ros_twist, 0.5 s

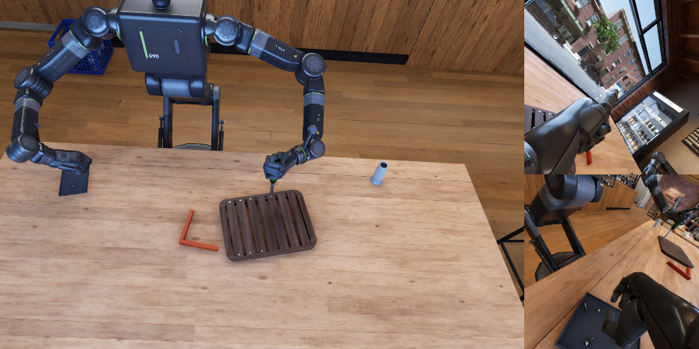R 394 -301 798, -20 -5 -98, -23 97 0, 4, tips 18 33 106, 18 61 108, 6 43 74, -10 40 66, -21 39 60. L 465 350 985, -2 -99 10, -99 1 -15, 0, tips 65 -95 79, 21 -36 70, 5 -32 67, -11 -28 61, -28 -39 73. Base. Camera 1212 330 1881, -61 3 -79, -2 100 6

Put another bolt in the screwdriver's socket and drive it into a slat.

right_twist: {linear: {x: -0.001, y: -0.001, z: 0.000}, angular: {x: 0.00, y: 0.00, z: 0.00}}
right_gripper: {position: 0.004}
right_thumb: {thumb_x: 0.000, thumb_y: 0.000, thumb_z: 0.000}
right_index: {index_x: 0.000, index_y: 0.000, index_z: 0.000}
right_middle: {middle_x: 0.000, middle_y: 0.000, middle_z: 0.000}
right_ring: {ring_x: 0.000, ring_y: 0.000, ring_z: 0.000}
right_little: {little_x: 0.000, little_y: 0.000, little_z: 0.000}
left_twist: {linear: {x: 0.000, y: 0.000, z: 0.001}, angular: {x: 0.00, y: 0.00, z: 0.00}}
left_gripper: {position: 0.000}
left_thumb: {thumb_x: 0.000, thumb_y: 0.000, thumb_z: 0.000}
left_index: {index_x: 0.000, index_y: 0.000, index_z: 0.000}
left_middle: {middle_x: 0.000, middle_y: 0.000, middle_z: 0.000}
left_ring: {ring_x: 0.000, ring_y: 0.000, ring_z: 0.000}
left_little: {little_x: 0.000, little_y: 0.000, little_z: 0.000}
cmd_vel: {linear: {x: 0.000, y: 0.000}, angular: {z: 0.000}}
